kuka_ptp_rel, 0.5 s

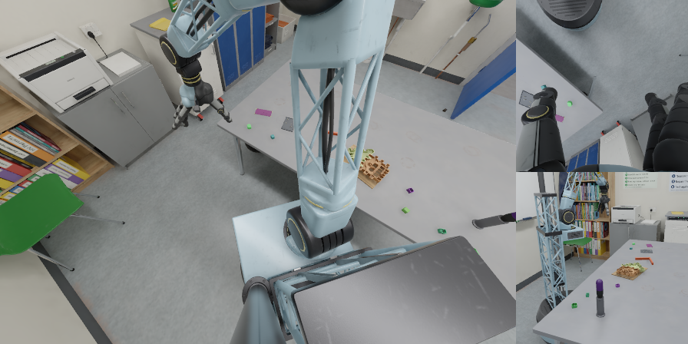R joints -6 18 24 109 -9 55 -49, 587 250 340, 0 0 -100, 13 99 0, 152, tips 0 -93 176, 30 124 157, 0 90 178, -30 124 157. Torso joints 505. Base. Camera 3 186 878, 47 -13 -88, -26 -96 0

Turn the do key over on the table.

PTP_REL {A1 -0.22, A2 0.04, A3 0.01, A4 -0.06, A5 -0.02, A6 0.04, A7 0.40}
SET_base({forward 0.0, left 0.0, turn_left -17.20})
